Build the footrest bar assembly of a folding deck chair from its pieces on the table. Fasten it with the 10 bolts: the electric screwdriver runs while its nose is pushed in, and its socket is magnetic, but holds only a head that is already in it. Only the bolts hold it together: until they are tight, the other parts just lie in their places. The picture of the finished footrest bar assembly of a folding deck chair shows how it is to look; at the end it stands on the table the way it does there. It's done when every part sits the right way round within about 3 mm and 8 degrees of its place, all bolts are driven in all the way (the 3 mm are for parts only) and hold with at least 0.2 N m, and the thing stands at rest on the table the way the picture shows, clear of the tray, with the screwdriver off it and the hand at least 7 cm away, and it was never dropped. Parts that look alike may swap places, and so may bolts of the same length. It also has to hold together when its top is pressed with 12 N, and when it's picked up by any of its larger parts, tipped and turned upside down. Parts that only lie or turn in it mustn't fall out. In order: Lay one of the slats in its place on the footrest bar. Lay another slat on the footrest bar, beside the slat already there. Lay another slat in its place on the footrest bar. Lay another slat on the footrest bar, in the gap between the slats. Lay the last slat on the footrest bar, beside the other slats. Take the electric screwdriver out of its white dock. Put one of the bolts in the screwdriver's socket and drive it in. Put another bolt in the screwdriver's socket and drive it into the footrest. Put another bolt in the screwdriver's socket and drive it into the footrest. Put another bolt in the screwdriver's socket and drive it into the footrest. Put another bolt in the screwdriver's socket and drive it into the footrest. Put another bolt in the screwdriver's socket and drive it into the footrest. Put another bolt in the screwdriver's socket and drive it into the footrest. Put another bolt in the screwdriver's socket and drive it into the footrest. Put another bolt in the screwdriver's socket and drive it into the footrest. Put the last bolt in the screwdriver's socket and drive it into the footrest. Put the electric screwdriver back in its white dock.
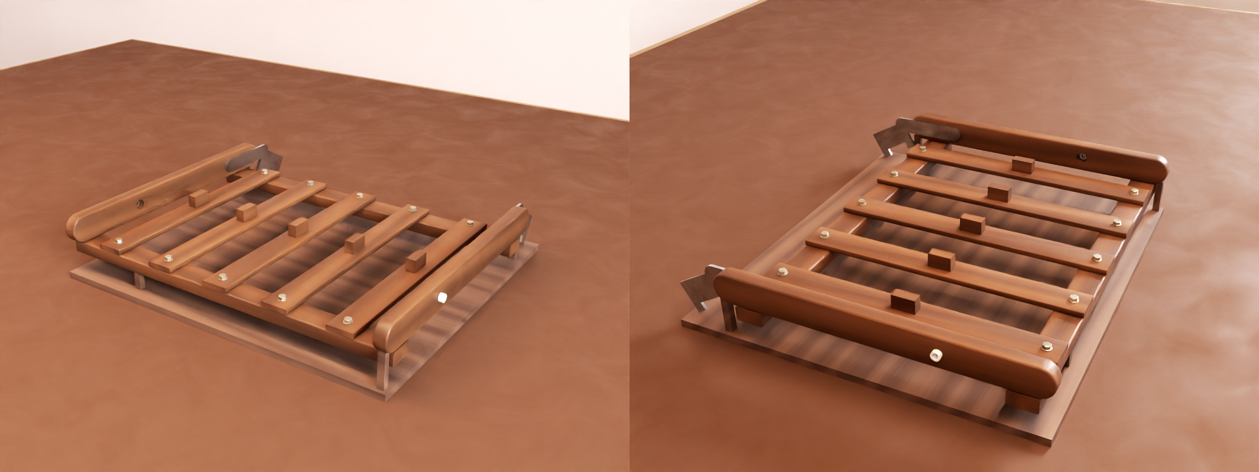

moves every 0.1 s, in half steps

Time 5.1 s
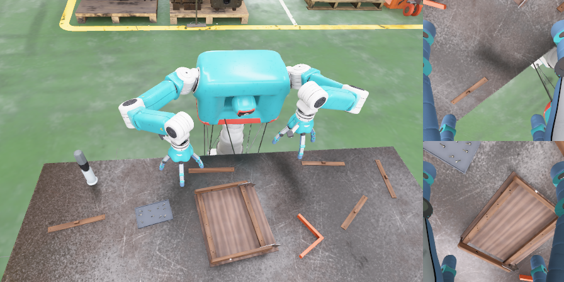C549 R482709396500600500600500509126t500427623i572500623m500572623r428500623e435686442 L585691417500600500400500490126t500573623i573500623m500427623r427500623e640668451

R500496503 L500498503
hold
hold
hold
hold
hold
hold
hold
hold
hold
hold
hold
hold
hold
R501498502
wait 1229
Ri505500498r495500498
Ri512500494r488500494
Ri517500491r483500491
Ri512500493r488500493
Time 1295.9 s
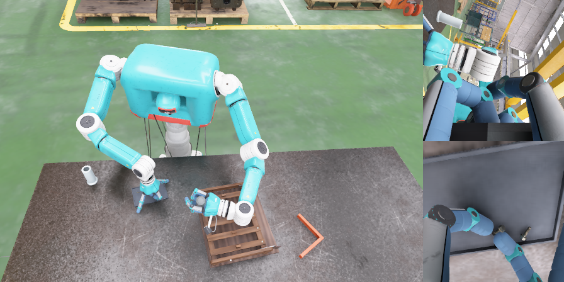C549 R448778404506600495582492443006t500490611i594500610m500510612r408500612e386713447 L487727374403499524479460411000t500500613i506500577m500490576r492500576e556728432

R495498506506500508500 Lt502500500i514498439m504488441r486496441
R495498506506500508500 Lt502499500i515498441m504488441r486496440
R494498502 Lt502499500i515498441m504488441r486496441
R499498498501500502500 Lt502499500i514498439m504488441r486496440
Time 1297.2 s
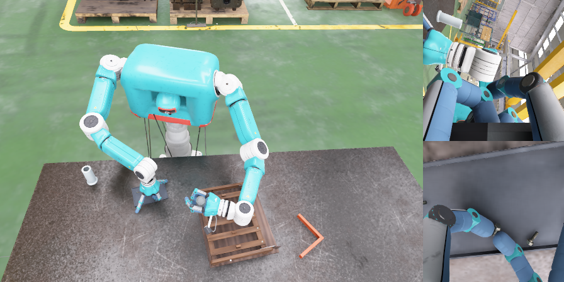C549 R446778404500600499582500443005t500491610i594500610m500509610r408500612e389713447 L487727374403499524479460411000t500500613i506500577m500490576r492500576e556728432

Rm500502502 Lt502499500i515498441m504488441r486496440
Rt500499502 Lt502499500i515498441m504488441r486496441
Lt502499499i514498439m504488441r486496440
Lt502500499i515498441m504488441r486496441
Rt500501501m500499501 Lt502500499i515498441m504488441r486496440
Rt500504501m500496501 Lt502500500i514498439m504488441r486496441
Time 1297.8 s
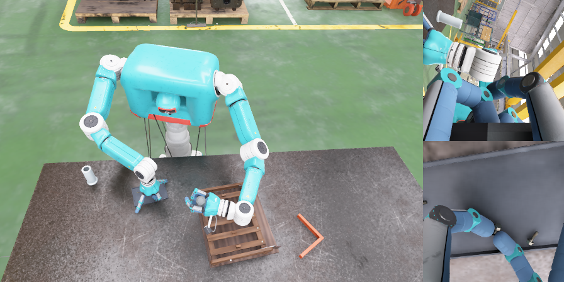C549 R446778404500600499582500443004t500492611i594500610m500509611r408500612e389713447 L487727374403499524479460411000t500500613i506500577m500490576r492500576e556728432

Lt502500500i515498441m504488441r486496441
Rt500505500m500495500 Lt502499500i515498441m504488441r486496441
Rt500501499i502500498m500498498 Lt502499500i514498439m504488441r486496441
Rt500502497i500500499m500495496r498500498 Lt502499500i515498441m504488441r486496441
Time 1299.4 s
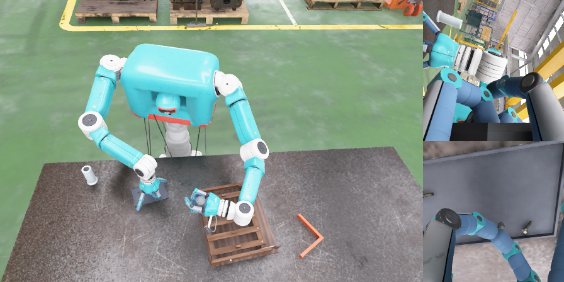C549 R447774404500600499582500443000t500496611i586500617m500506611r415500618e388711446 L487727374403498524479460411000t500500614i506500577m500490576r492500576e556728432

R500494500t500509492i497500502m500486488r498500499 Lt502500499i515498441m504488441r486496441
Ri496500502m500485487 Lt502500500i514498439m504488441r486496441
Rt500510491m500484486r498500499 Lt502499500i515498441m504488441r486496441
Ri496500502 Lt502499500i515498441m504488441r486496441
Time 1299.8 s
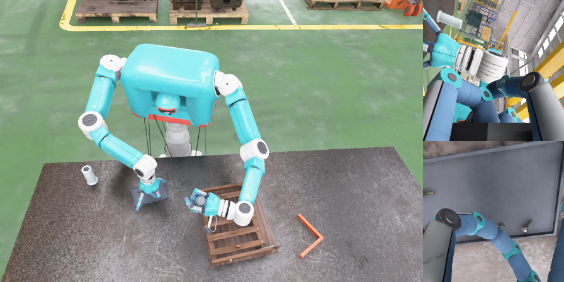C549 R447773404500600499582500443000t500496611i582500619m500506611r414500617e388710446 L487727374403499524479460411000t500500614i506500577m500490576r492500576e556728432

Ri495500502r501500501 Lt502499499i514498439m504488441r486496441
Ri495500503 Lt502499499i515498441m504488441r486496441
Ri495500502 Lt502499500i515498441m504488441r486496441
Lt502499500i514498439m504488441r486496441
Lt502499500i515498441m504488441r486496441
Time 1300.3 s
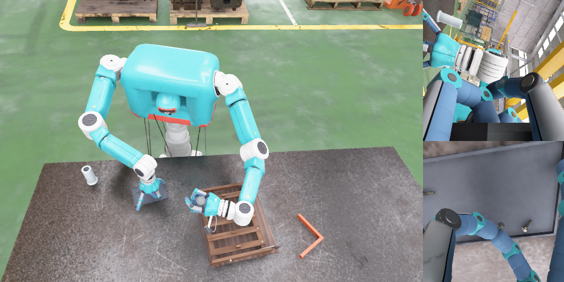C549 R447774404500600499582500443000t500496611i575500622m500506611r415500618e389710446 L487727374403498524479460411000t500500614i506500577m500490576r492500576e556728432

Lt502500500i515498441m504488441r486496441
Lt502500500i514498439m504488441r486496441
Lt502500500i515498441m504488441r486496441
Lt502500500i515498441m504488441r486496441
Lt502500500i514498439m504488441r486496441
Lt502500500i515498441m504488441r486496441
Lt502500500i515498441m504488441r486496441
Lt502500500i514498439m504488441r486496441
Lt502500500i515498441m504488441r486496441
Lt502500499i515498441m504488441r486496441
Lt502499499i514498439m504488441r486496441
Lt502499500i515498441m504488441r486496441
Lt502499500i515498441m504488441r486496441
Lt502499500i514498439m504488441r486496441
Lt502500499i515498441m504488441r486496441
Lt502500500i515498441m504488441r486496441
Lt502500500i514498439m504488441r486496441
Lt502500500i515498441m504488441r486496441
Lt502499500i515498441m504488441r486496441
Lt502499500i514498439m504488441r486496441
Lt502499500i515498441m504488441r486496441
Lt502499499i515498441m504488441r486496441
Lt502500499i514498439m504488441r486496441
Lt502500499i515498441m504488441r486496441
Lt502500500i515498441m504488441r486496441
Lt502500500i514498439m504488441r486496441
Lt502499500i515498441m504488441r486496441
Lt502499500i515498441m504488441r486496441
Lt502499500i514498439m504488441r486496441
Lt502499500i515498441m504488441r486496441
Lt502500500i515498441m504488441r486496441
Lt502500500i514498439m504488441r486496441
Lt502500500i515498441m504488441r486496441
Lt502500500i515498441m504488441r486496441
Lt502500500i514498439m504488441r486496441
Lt502500500i515498441m504488441r486496441
Lt502500500i515498441m504488441r486496441
Lt502500499i514498439m504488441r486496441
Lt502500499i515498441m504488442r486496441
Lt502499500i515498441m504488441r486496441
Lt502499500i514498439m504488442r486496441
Lt502499500i515498441m504488442r486496441
Lt502499499i515498441m504488442r486496441
Lt502499499i514498439m504488442r486496441
Lt502499500i515498441m504488442r486496441
Lt502500500i515498441m504488442r486496441
Lt502500500i514498439m504488442r486496441
Lt502500500i515498441m504488442r486496441
Lt502500500i515498441m504488442r486496441
Lt502500500i514498439m504488442r486496441
Lt502500500i515498441m504488442r486496441
Lt502499500i515498441m504488442r486496441
Lt502499500i514498439m504488442r486496441
Lt502499500i515498441m504488442r486496441
Lt502500499i515498441m504488442r486496441
Lt502500499i514498439m504488442r486496441
Lt502500500i515498441m504488442r486496441
Lt502500500i515498441m504488442r486496441
Lt502500500i514498439m504488442r486496441
Lt502499500i515498441m504488442r486496441
Lt502499500i515498441m504488442r486496441
Lt502499500i514498439m504488442r486496441
Lt502499499i515498441m504488442r486496441
Lt502499499i515498441m504488442r486496441
Lt502500499i514498439m504488442r486496441
Lt502500500i515498441m504488442r486496441
Lt502500500i515498441m504488442r486496441
Lt502500500i514498439m504488442r486496441
L500494503t502500500i515498441m504488442r486496441
L498488501500498497500t502499500i515498441m504488442r486496441
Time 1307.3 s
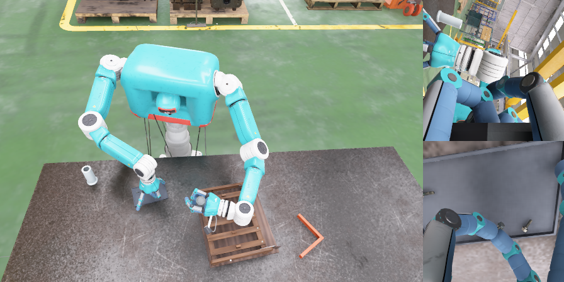C549 R447774404500600499582500443000t500496611i575500622m500506611r415500618e388710446 L487727374403498524479460411000t500500613i506500577m500490576r492500576e556728432

R500496503500502500500 L493478497504496495500t502499500i514498439m504488442r486496441
R500494503498508497500 L480468492510490493500t502499500i515498441m504488442r486496441
R501490502495518493500 L464464484518482490500t502500500i515498441m504488442r486496441
R503488500494530487500 L450464474524474488500t502500500i514498439m504488442r486496441
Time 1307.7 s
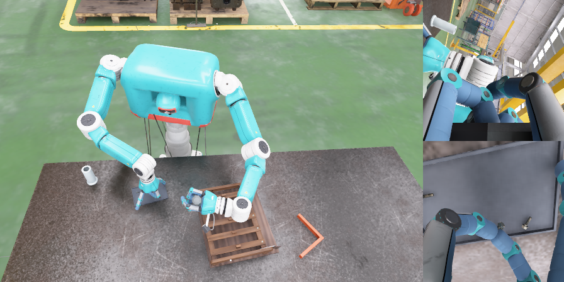C549 R447773404502600498578497437000t500496611i575500622m500506611r415500618e387711447 L482722371401501516484468407000t500499613i506500577m500490576r492500576e557726432

R504484499491542484500 L438468468529468489500t502500500i515498441m504488442r486496441
R503480498491552480500e460504506 L430478463534464493500t502500500i515498441m504488442r486496441
R506476498492558474500 L428490460537462496500t502500500i514498439m504488442r486496441
R506476498494562470500 L431510461537460504500t502500500i515498441m504488442r486496441
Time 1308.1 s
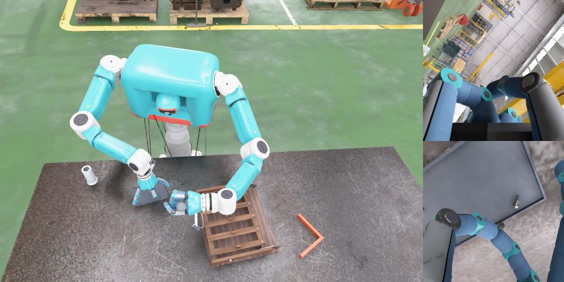C549 R448769403515598488548482414000t500496611i575500622m500506611r415500618e379712448 L468718362400504492508493401000t500500614i506500577m500490576r492500576e555725430

R506476501495562469500 L436520464533462509500t502499499i515498441m504488442r486496441
R505476504497560468500 L448528468529468509500t502499499i514498439m504488442r486496441
R505476504499560464500 L461524472521476509500t502499499i515498441m504488442r486496441
R503476500502558462500 L473520482515484507500t502500500i515498441m504488442r486496441
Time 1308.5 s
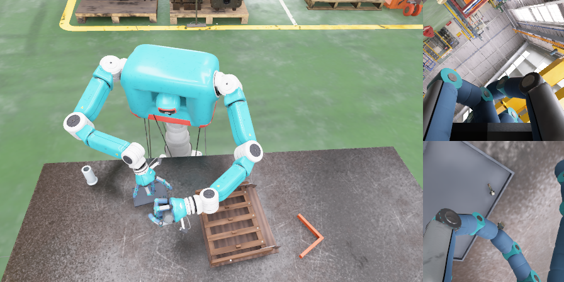C549 R450764402531592475499474403000t500496611i575500622m500506611r415500618e370717451 L456724354405500469530515406000t500499613i506500577m500490576r492500576e548729430

R504476499504556461500 L483512493510490503500t502500500i514498439m504488442r486496441
R506476501507556458500e474532523 Lt502500500i515498441m504488442r486496441
R506476501509554457500 L497498502t502500500i515498441m504488442r486496441
R507474500511552456500 Lt502499500i514498439m504488442r486496441
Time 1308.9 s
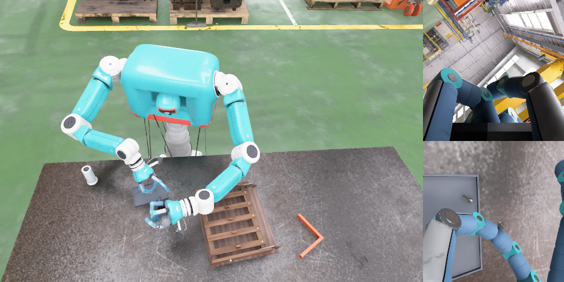C549 R451759401545581464453487413000t500496611i575500622m500506611r415500618e364725456 L454726352406500465534519408000t500500613i506500577m500490576r492500576e546730430

R509476499513546456500 L501496502t502499500i515498441m504488442r486496441
R510480493512538462500 Lt502499500i515498441m504488442r486496441
R511484488510530469500 Lt502500500i514498439m504488442r486496441
R511488488507520478500 Lt502500500i515498441m504488442r486496441
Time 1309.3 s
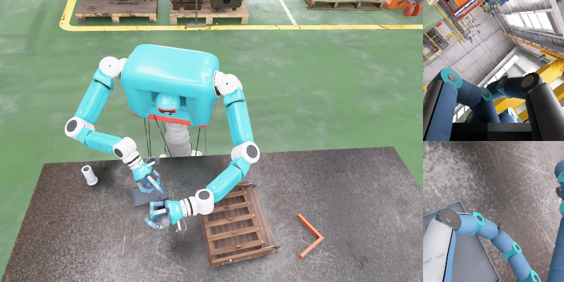C549 R453755399555571456429512431000t500496611i575500622m500506611r415500618e364733461 L454726352406500465534519408000t500499613i506500577m500490576r492500576e546730430

R509492489504512488500 Lt502500500i515498441m504488442r486496441
R509496491 Lt502500500i514498439m504488442r486496441
R505498494 Lt502500500i515498441m504488442r486496441
R503496498498500501500 Lt502500500i515498441m504488442r486496441
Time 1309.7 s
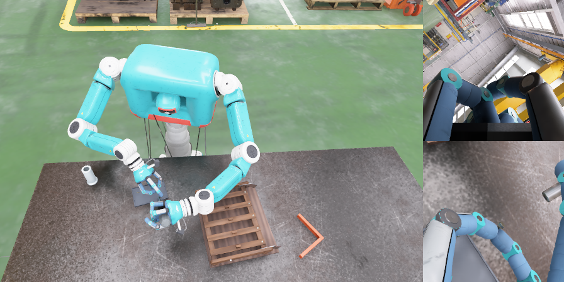C549 R455755397557568454426518435000t500496611i575500622m500506611r415500618e366735461 L454726352406500465534519408000t500500614i506500577m500490576r492500576e546730430

R501496502 Lt502500499i514498439m504488442r486496441
Lt502499499i515498441m504488442r486496441
Lt502499500i515498441m504488442r486496441
Lt502499500i514498439m504488442r486496441
Lt502500500i515498441m504488442r486496441
Lt502500500i515498441m504488442r486496441
Lt502500500i514498439m504488442r486496441
Lt502499500i515498441m504488442r486496441
Lt502499500i515498441m504488442r486496441
Lt502499499i514498439m504488442r486496441
Lt502500499i515498441m504488442r486496441
Lt502500500i515498441m504488442r486496441
Lt502500500i514498439m504488442r486496441
Lt502500500i515498441m504488442r486496441
Lt502500500i515498441m504488442r486496441
Lt502500500i514498439m504488442r486496441
Lt502499500i515498441m504488442r486496441
Lt502499500i515498441m504488442r486496441
Lt502499500i514498440m504488442r486496441
Lt502500499i515498441m504488442r486496441
Lt502500499i515498441m504488442r486496441
Lt502500500i514498440m504488442r486496441
Lt502500500i515498441m504488442r486496441
Lt502499500i515498441m504488442r486496441
Lt502499500i514498440m504488442r486496441
Lt502499500i515498441m504488442r486496441
Lt502499500i515498441m504488442r486496441
Lt502500499i514498440m504488442r486496441
Lt502500499i515498441m504488442r486496441
Lt502500500i515498441m504488442r486496441
Lt502500500i514498440m504488442r486496441
Lt502499500i515498441m504488442r486496441
Lt502499500i515498441m504488442r486496441
Lt502499500i514498440m504488442r486496441
Lt502500500i515498441m504488442r486496441
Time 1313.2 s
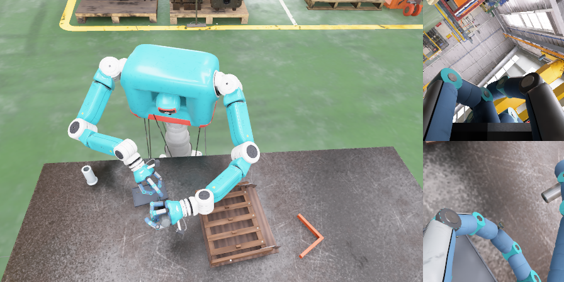C549 R455754397557568454426517435000t500496611i575500622m500506611r415500618e366735461 L454726352406500465534519408000t500500614i506500577m500490576r492500576e546730430

Lt502500500i515498441m504488442r486496441
Lt502500500i514498440m504488442r486496441
Lt502500500i515498441m504488442r486496441
Lt502500500i515498441m504488442r486496441
Lt502500500i514498440m504488442r486496441
Lt502499499i515498441m504488442r486496441
Rt500511490 Lt502499499i515498441m504488442r486496441
Lt502499499i514498440m504488442r486496441
Lt502500500i515498441m504488442r486496441
Lt502500500i515498441m504488442r486496441
Lt502500500i514498440m504488442r486496441
Lt502500500i515498441m504488442r486496441
Lt502499500i515498441m504488442r486496441
Lt502499500i514498440m504488442r486496441
Lt502499500i515498441m504488442r486496441
Lt502500500i515498441m504488442r486496441
Lt502500500i514498440m504488442r486496441
Lt502500500i515498441m504488442r486496441
Lt502500500i515498441m504488442r486496441
Lt502500500i514498440m504488442r486496441
Lt502500500i515498441m504488442r486496441
Lt502500499i515498441m504488442r486496441
Lt502500499i514498440m504488442r486496441
Lt502499500i515498441m504488442r486496441
Lt502499500i515498441m504488442r486496441
Lt502499500i514498440m504488442r486496441
Lt502499499i515498441m504488442r486496441
Lt502499500i515498441m504488442r486496441
Lt502499500i514498440m504488442r486496441
Lt502500500i515498441m504488442r486496441
Lt502500500i515498441m504488442r486496441
Lt502500500i514498440m504488442r486496441
Lt502500500i515498441m504488442r486496441
Lt502500500i515498441m504488442r486496441
Lt502500500i514498440m504488442r486496441
Lt502500500i515498441m504488442r486496441
Lt502500500i515498441m504488442r486496441
Lt502500499i514498440m504488442r486496441
Lt502500499i515498441m504488442r486496441
R503492493 Lt502499499i515498441m504488442r486496441
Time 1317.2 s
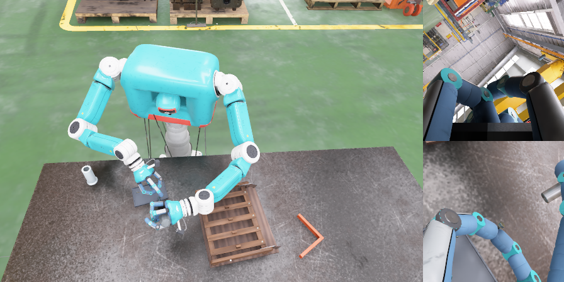C549 R455754397557568454426517435000t500496611i575500622m500506611r415500618e366735461 L454726352406500465534519408000t500500613i506500577m500490576r492500576e546730430

R506486484 Lt502499500i514498440m504488442r486496441
R509484481500500497500 Lt502499500i515498441m504488442r486496441
R510486483 Lt502499500i515498441m504488442r486496441
R509486481 Lt502499500i514498440m504488442r486496441
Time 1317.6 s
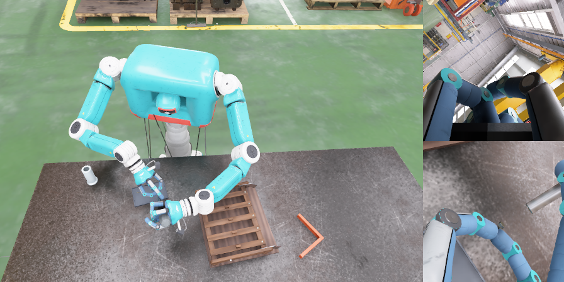C549 R457752393557568454426518435000t500496611i575500622m500506611r415500618e369733459 L454726352406500465534519408000t500500613i506500577m500490576r492500576e546730430

R506486481 Lt502499500i515498441m504488442r486496441
R504488485 Lt502499500i515498441m504488442r486496441
R502490489 Lt502500499i514498440m504488442r486496441
R500490490 Lt502500499i515498441m504488442r486496441
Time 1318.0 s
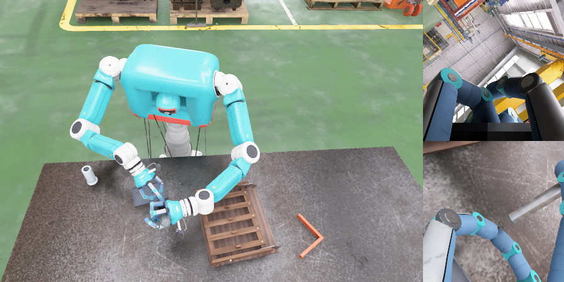C549 R458751389557568454426518435000t500496611i575500622m500506611r415500618e371731457 L454726352406500465534519408000t500499613i506500577m500490576r492500576e546730430

R503490493 Lt502500500i515498441m504488442r486496441
R502494496 Lt502500500i514498440m504488442r486496441
R500496497 Lt502500500i515498441m504488442r486496441
Lt502500500i515498441m504488442r486496441
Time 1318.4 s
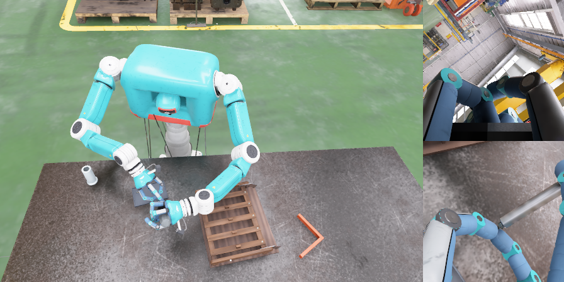C549 R458750387557568454426518435000t500496611i575500622m500506611r415500618e372730456 L454726352406500465534519408000t500500613i506500577m500490576r492500576e546730430

R500498500 Lt502499500i514498440m504488442r486496441
R502498499500498500500 Lt502499500i515498441m504488442r486496441
R502498499503498500500 Lt502499500i515498441m504488442r486496441
R500496500507500503500 Lt502500500i514498440m504488442r486496441
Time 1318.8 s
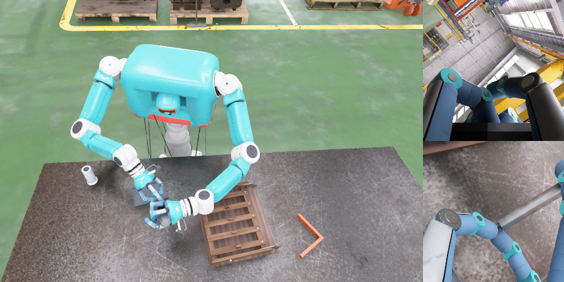C549 R458750387558568455427519435000t500496611i575500622m500506611r415500618e373729456 L454726352406500465534519408000t500499614i506500577m500490576r492500576e546730430

R501494502510500503500 Lt502500499i515498441m504488442r486496441
R504492502511500505500 Lt502500500i515498441m504488442r486496441
R504492502511500505500 Lt502500500i514498440m504488442r486496441
R501494502507500503500 Lt502500500i515498441m504488442r486496441
